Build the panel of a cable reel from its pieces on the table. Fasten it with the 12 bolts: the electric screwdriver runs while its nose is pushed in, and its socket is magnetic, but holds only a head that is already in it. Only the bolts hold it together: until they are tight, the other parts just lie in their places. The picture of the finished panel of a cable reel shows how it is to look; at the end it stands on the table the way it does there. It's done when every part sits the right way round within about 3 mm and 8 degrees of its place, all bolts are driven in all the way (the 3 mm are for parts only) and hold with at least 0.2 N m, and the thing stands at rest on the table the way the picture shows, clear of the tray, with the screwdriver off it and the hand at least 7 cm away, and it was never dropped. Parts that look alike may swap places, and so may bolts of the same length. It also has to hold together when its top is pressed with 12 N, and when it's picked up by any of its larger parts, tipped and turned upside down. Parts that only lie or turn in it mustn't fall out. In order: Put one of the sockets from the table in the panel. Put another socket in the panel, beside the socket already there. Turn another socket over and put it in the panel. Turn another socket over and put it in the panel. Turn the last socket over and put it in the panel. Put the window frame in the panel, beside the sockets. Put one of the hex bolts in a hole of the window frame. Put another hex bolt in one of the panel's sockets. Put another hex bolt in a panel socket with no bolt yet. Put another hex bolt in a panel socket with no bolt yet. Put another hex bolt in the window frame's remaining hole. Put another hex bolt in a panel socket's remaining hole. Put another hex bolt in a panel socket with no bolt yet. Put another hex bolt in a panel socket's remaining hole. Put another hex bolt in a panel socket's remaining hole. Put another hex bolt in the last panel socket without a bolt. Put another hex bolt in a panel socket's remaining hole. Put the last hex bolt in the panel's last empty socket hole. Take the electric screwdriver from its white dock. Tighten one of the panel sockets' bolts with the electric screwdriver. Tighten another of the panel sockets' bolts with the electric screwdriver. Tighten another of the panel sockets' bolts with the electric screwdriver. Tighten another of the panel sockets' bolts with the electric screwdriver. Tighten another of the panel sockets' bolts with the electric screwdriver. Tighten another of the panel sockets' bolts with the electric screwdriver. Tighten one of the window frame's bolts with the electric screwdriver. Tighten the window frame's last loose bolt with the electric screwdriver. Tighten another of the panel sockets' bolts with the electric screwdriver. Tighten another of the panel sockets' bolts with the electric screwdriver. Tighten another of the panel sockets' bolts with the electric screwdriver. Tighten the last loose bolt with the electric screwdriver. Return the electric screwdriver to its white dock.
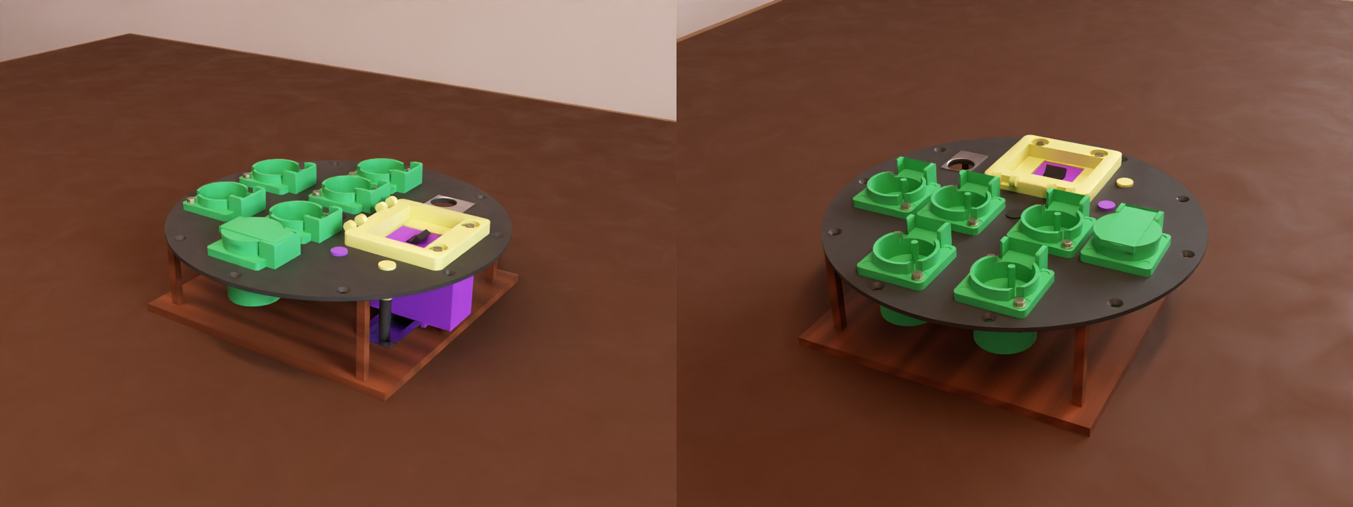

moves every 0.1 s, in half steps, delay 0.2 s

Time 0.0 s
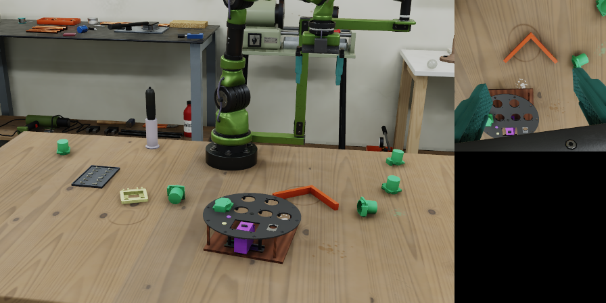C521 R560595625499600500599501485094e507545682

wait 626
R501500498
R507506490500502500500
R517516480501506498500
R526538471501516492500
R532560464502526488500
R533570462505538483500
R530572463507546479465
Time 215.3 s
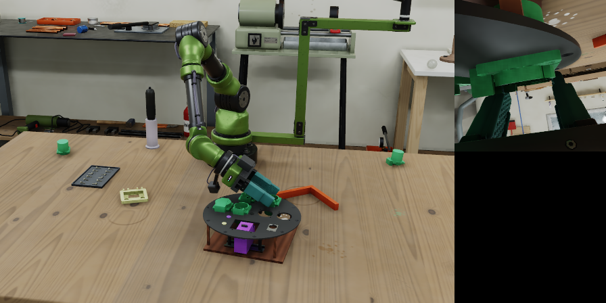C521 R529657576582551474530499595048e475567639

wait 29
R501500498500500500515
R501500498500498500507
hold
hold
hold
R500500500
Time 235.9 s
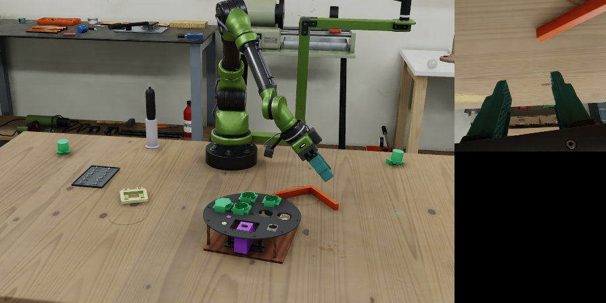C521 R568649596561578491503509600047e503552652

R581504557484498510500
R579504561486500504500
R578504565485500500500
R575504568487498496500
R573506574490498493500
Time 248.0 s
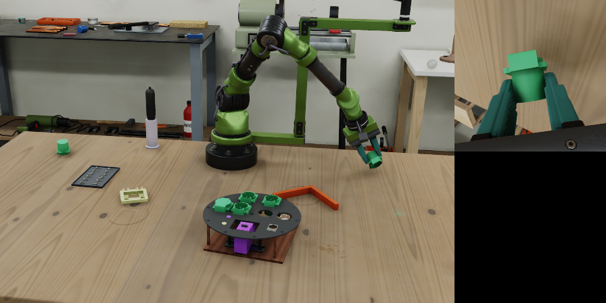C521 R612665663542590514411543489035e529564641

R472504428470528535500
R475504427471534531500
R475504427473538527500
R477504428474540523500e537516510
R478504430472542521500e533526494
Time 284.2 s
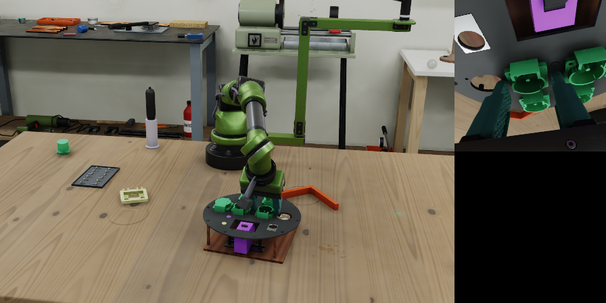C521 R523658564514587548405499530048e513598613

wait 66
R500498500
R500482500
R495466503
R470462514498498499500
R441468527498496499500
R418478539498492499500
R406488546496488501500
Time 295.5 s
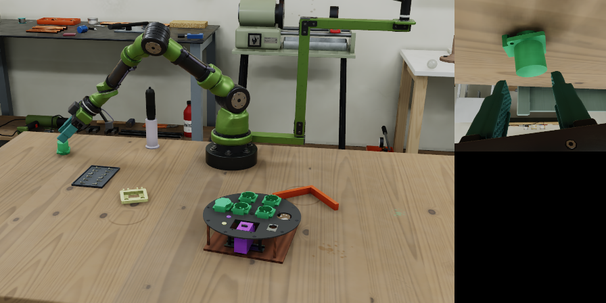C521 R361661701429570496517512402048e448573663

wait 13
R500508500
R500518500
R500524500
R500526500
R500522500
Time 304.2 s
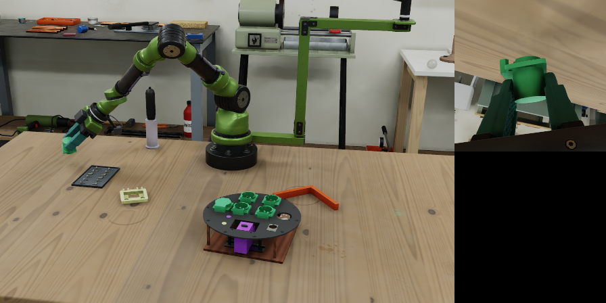C521 R373661679428569500534535413034e462572644

R539504429542470499500
R537502428540470498500e576530444
R539502430540470498500
R541502431543470497500
R543502430543470497500
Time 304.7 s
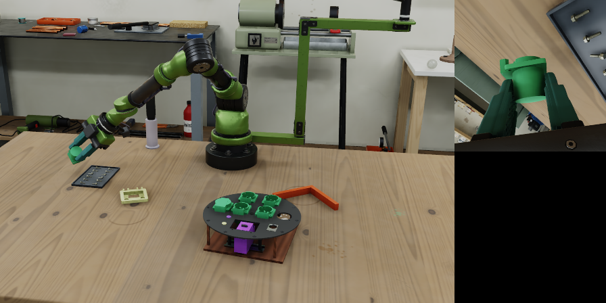C521 R384661660427568506555564446034e482578626

R543504430542470494500
R541506431542472494500
R540508433542472494500
R540506433542470494500
R538500432542470492500
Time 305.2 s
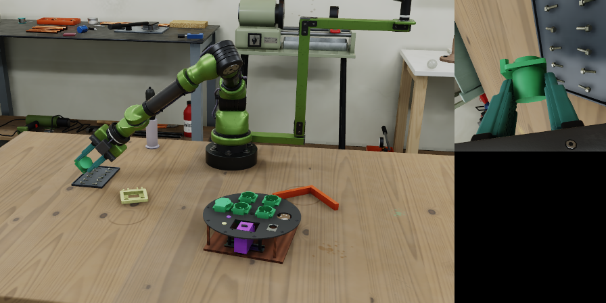C521 R395662641427567513567574492034e498577624

R538500432542472492500
R539502435543472490500
R541502435543470489500
R541502435543470489500
R542504434543470490500
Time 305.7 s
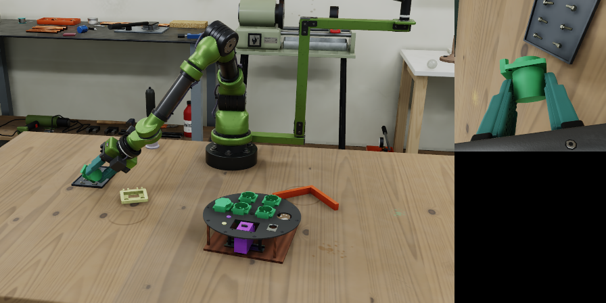C521 R406663622427565519567564538034e494567633

R542504434543470489500
R542502434542472488500
R539502435542472488500
R541504431542472488500
R542506427538474487500
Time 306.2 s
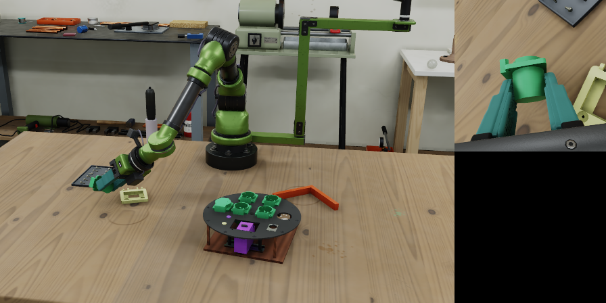C521 R417663604428564526557534575034e495570629

R541510423529480488500
R537514428521486492500
R531522443512492495500
R523526461505494497500
R510524482
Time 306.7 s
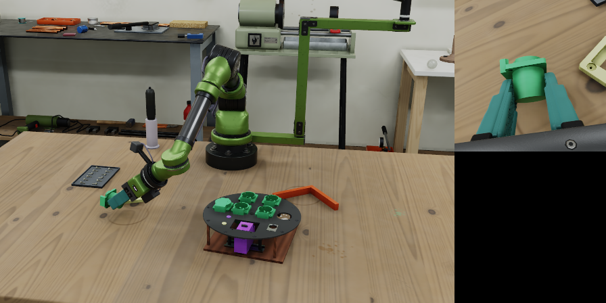C521 R428665585428562531542502591034e497581621

R502520494
R501518498
R500514500
R499508502
hold
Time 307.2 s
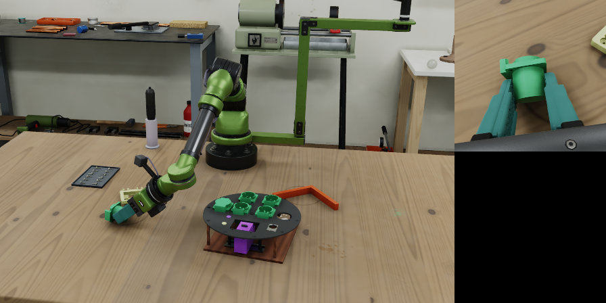C521 R431671580428563531540500592034e498587617

hold
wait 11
R500500500500500500514
hold
hold
hold
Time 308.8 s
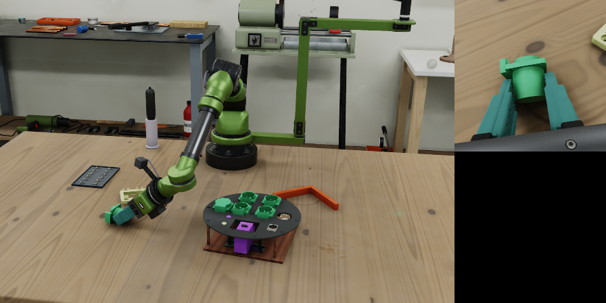C521 R431672580428563531540500592034e497588617

hold
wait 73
R500494500
R500478500
R500464500499500497500
R500460500493500487500
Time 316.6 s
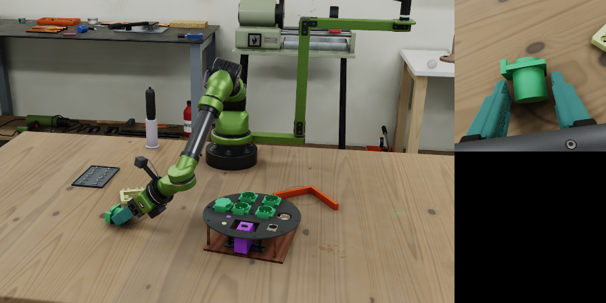C521 R431671580428563531540500592048e497587617

R500466500489500474500
R500476500485500462500
R500482500481500454511
R498484499478502451500
R497484501478502451500
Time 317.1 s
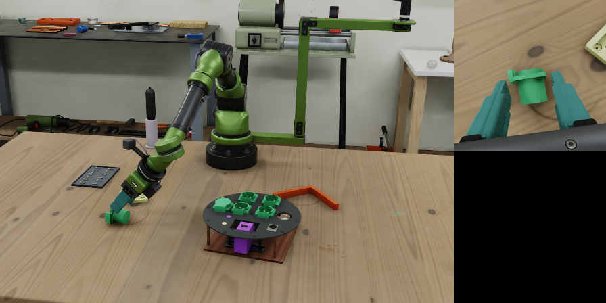C521 R431663580444579524539499592048e492577624

R496484501477500453500
R494484500479500454500
R493486502480500452500
R491490503478500451500
R487494502478500451500
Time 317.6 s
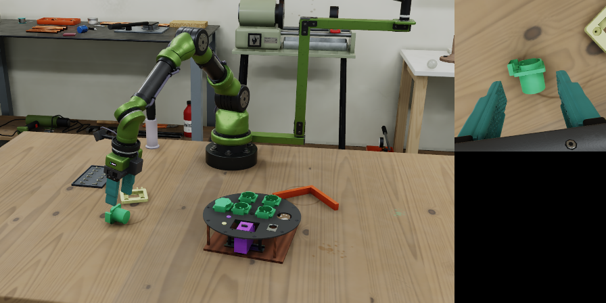C521 R430659580485599507540500592059e475569637

R485496501480500452500
R486500504480498452500
R486506504478500451500
R489510503479500454500
R493512502480500458500
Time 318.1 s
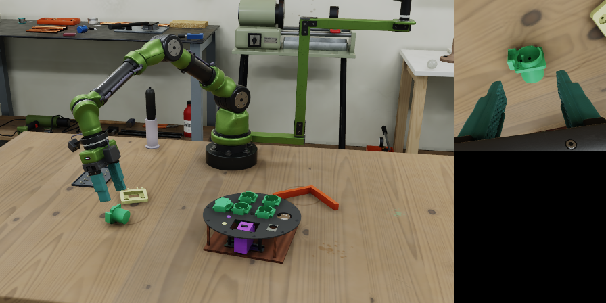C521 R427658581531594487540499592059e456576645

R496512501484500465500
R496514501488500471500
R497514501492500479500
R499514502493500487500
hold
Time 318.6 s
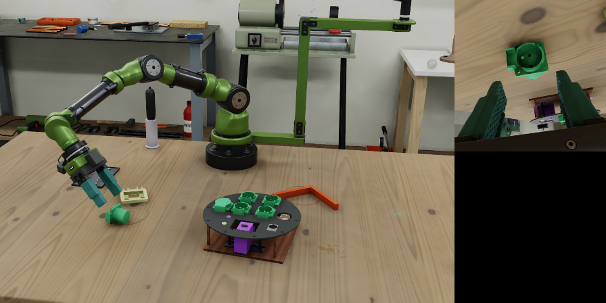C521 R425661582560575474540500592059e442591649

hold
hold
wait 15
R500510500
R500520500501500498500
R500526500
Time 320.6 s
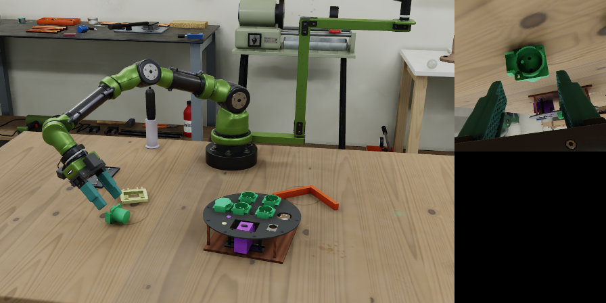C521 R425662582563573472540500592059e441595649

R501526498
R499526497
R498524499
R500520500
R502518501
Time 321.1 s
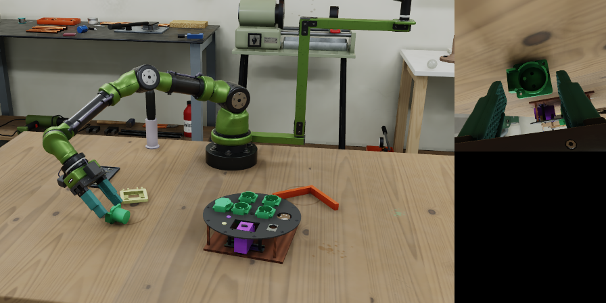C521 R425669581564572473540500592059e439599648

R502514501
R500510500
hold
hold
R500500500500500500460
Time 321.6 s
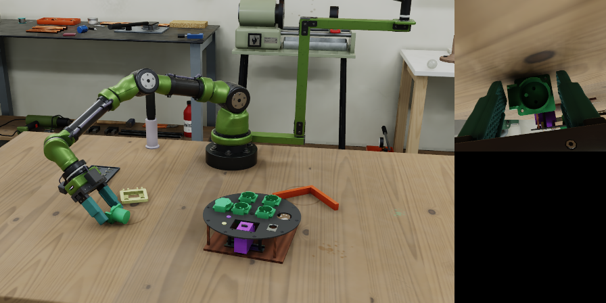C521 R425673582564572473540500592059e439601648

R500500500500500500460
R500500500500500500460
hold
R500500500500500500460
R500500500500500500490
R500500500500500500490
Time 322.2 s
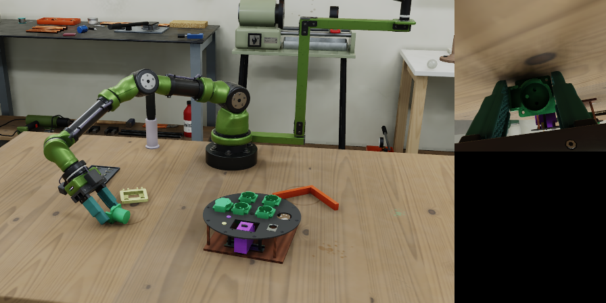C521 R425673582564572473540500592049e439601648

R500500500500500500490
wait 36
R500490500
R502474501
R513456498501500504500
R529440495501500509500
R547436490504502514500
R565444487505502523500
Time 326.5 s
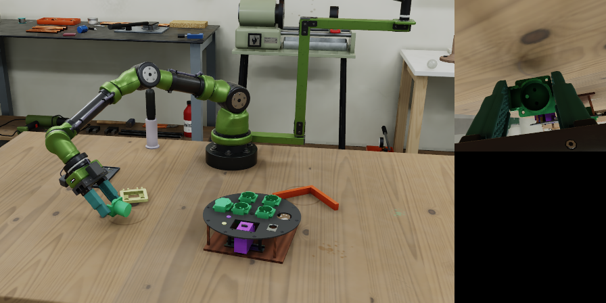C521 R427666581562574473540501592048e440597649

R578456485505502529500
R583464482508502534500
R583470482509502537500
R583474482508502536500
R583478482508502536500
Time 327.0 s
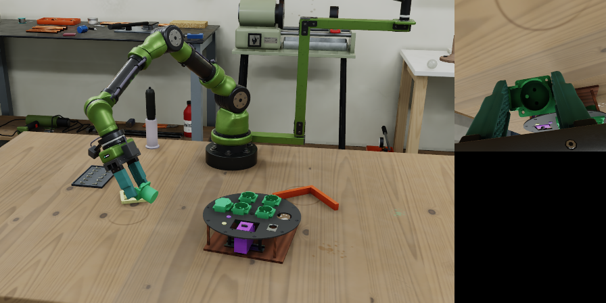C521 R446654577540588476541506591048e457571651

R583480484509502537500
R586478485509502537500
R587476484509502537500
R587476484509502537500
R586478485510504535500
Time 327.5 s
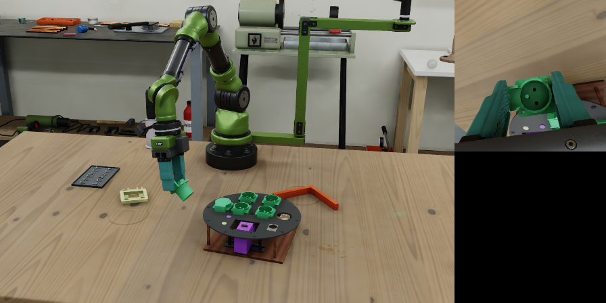C521 R469647573507598483539513591048e481557650

R586478485510504535500
R585478485509502537500
R585482485509502537500
R586482485510502535500
R589482484512502535500
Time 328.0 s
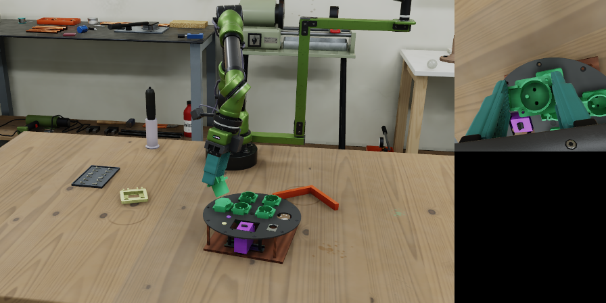C521 R492641568473596491536518592048e500556646

R588484480512502535500
R588490480510502535500
R588496482509502532500
R583508482509502526500
R572524485507502517500
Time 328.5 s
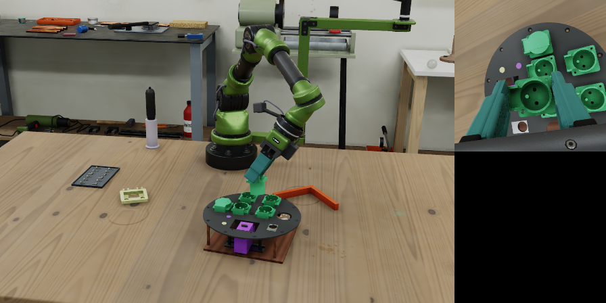C521 R517637563443582501532521593048e520567634

R552534489503500509500
R528540492501500504500
R510538495
R503532499
R500520500
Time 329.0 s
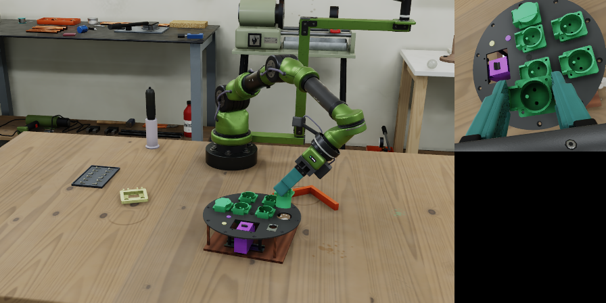C521 R531644560434575505530521593048e535585626

R500510500
hold
hold
hold
hold
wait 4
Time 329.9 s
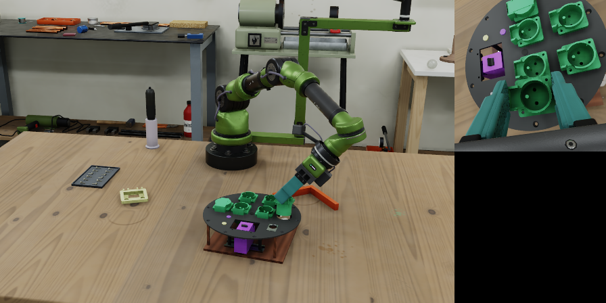C521 R531648560434575505530521593048e536587625

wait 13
R500504500
R502508501
R502510501
R502508501
R502506501502500501500
R499502502504500499500
R500502500508500496500
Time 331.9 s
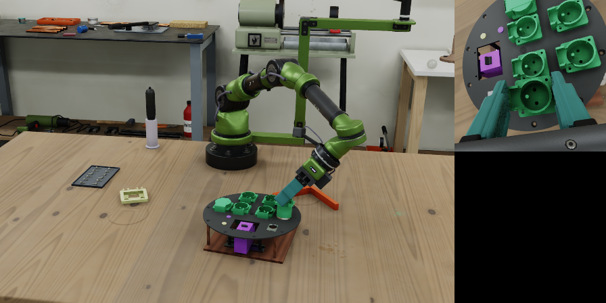C521 R531650560434575505530521593048e536588625

R499500497512500495500
R499502497516500497500
R499502496516500497500
R497504495516500497500
R497508495514498496500
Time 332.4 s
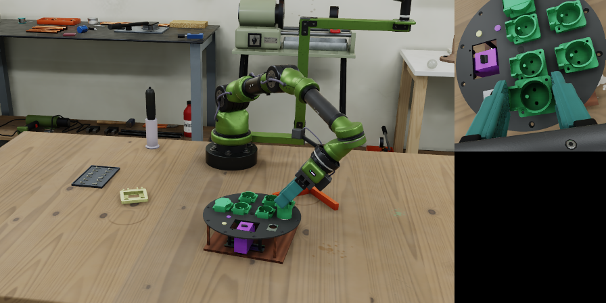C521 R531650560436576511531512594048e536592623

R499510497509498497500
R499510497507500498500
R500510500
R500512500
R500512500
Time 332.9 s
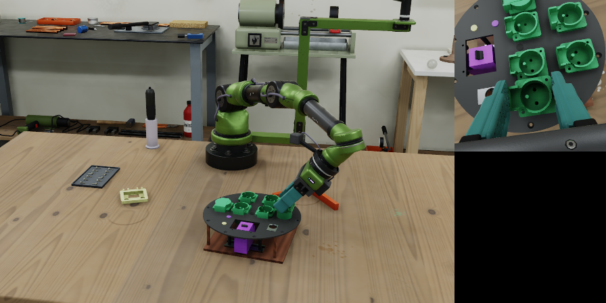C521 R531652559439576519531500595048e536602619

R500512500
R500512500
R500512500
R500508500
R500506500
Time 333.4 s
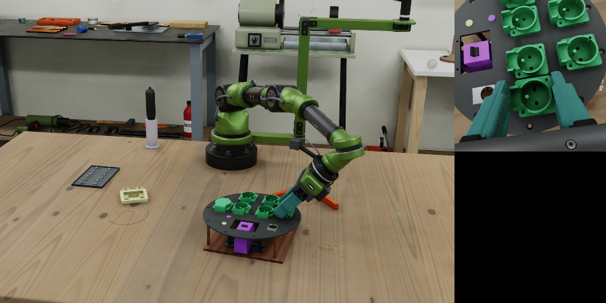C521 R531656559438576520531500595048e536604618

R500504500
R500504500
hold
hold
hold
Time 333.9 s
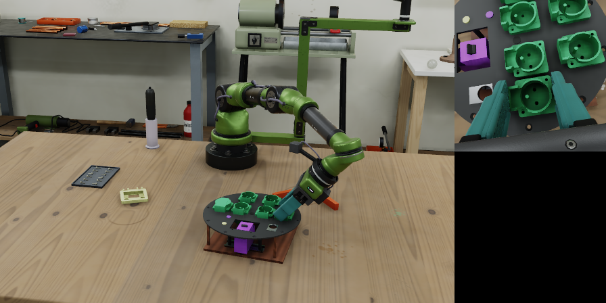C521 R531657559439576520531500595048e536604618

hold
hold
hold
hold
hold
hold
hold
hold
hold
hold
hold
hold
hold
hold
hold
hold
hold
R500500500500500500514
R500500500500500500507
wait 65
R500498500
R500484500
R498468499
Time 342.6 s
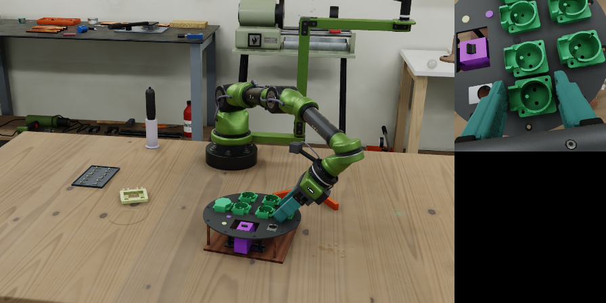C521 R531657559439576520531500595055e536604618

R489458507
R474454517498502499500
R451466529495506496500
R434484538491510495529
R425498545486514491500
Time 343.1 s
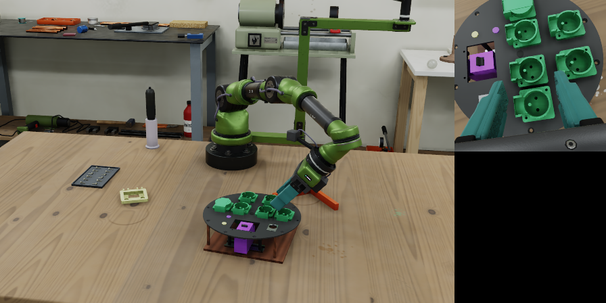C521 R528649560439577520531500595055e534595620

R422508549483520488500
R420514552481524488500
R418516554479524487500
R419516552480524485500
R420514546481526486500
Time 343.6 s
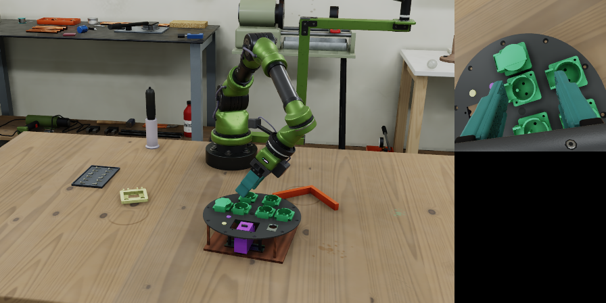C521 R508649572448584517545510589055e518570631

R423514545483528486500
R424518547484526484500
R424518547484526484500
R420516546486528485500
R417514545486528485500
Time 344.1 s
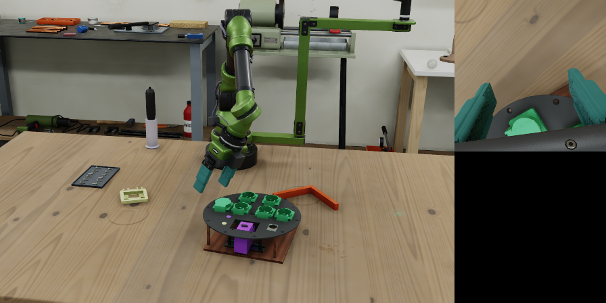C521 R486653585464593511566517573084e505557644

R416514547486528483500
R416516547488528484500
R416518547490528484500
R417518549490528484500
R419518550491528482500
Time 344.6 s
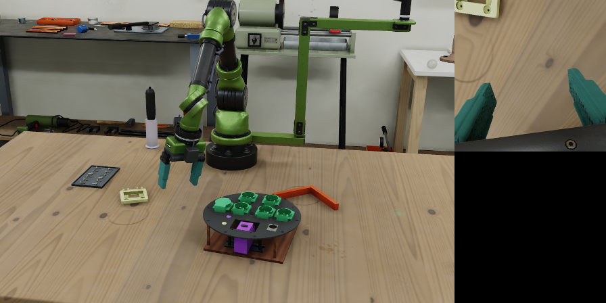C521 R464658598481598506585513551084e494553652

R422520547492524485500
R425526544493520487500
R435532538497516491500
R446532531497510495500
R464530522499506497500
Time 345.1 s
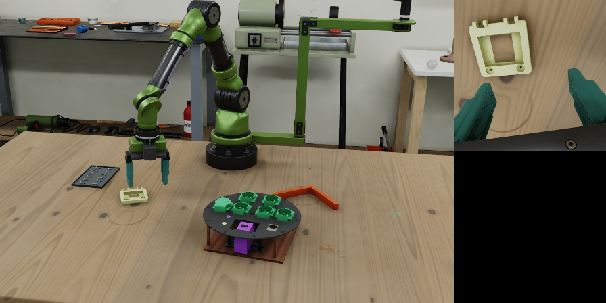C521 R443663611497600501596503528084e481554656

R479528512
R491522503
hold
hold
hold
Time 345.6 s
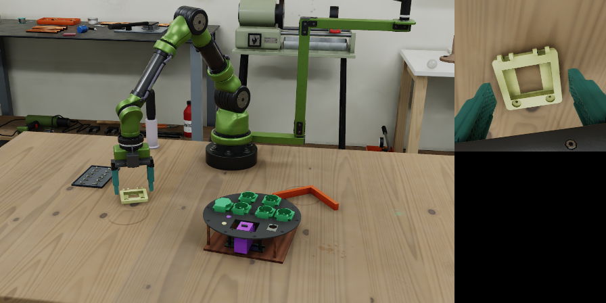C521 R434671616500600500597500523084e473558654

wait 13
R500502500
R500508500
R500512500
R500512500
R500510500
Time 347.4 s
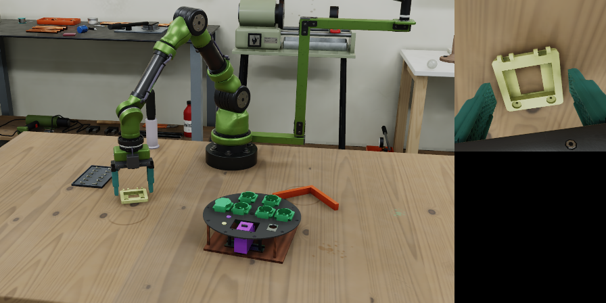C521 R434672616500600500597500523084e473559653

R500508500
hold
R499502502
R499502502500500500460
R500500500500500500460
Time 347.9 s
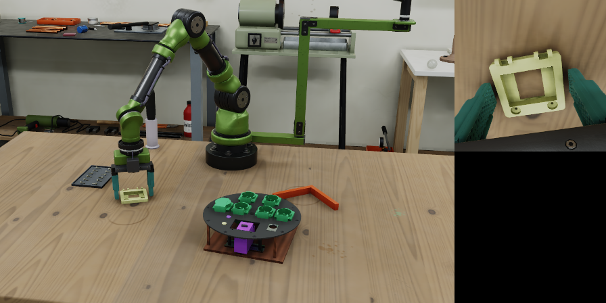C521 R434675616500600500597500523084e472560652

R500500500500500500460
hold
R500500500500500500490
R500500500500500500490
R500500500500500500490
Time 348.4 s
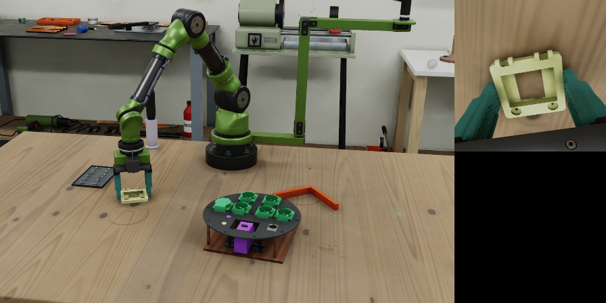C521 R434675616500600500597500523073e472560652

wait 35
R500494500
R503478499
R508460494500502500500
R521444479500504500500
R536440465500506500500
R555446452503510499500
